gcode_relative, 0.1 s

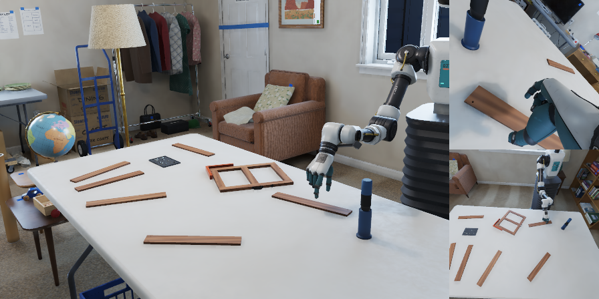R 635 -263 62, 1 0 -100, 100 1 1, 50, tips 15 2 125, 15 89 123, 6 43 74, -10 40 66, -21 39 59. Base. Camera 2000 432 692, -73 -62 -29, -63 77 -4

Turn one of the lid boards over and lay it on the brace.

G91 G1 X0.0 Y-9.3 Z-1.5 A0.0 B0.0 C0.0 S39.3
M100 (thumb) 0.1 3.7 -4.1
M100 (index) 1.1 -6.6 -8.2
